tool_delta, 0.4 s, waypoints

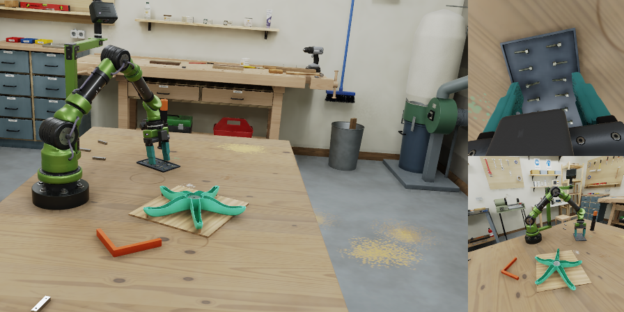R -251 600 1798, 17 98 -13, -60 0 -80, 67. Camera 626, 2 30 95, 100 -7 0

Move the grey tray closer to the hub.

R497500509500500500500
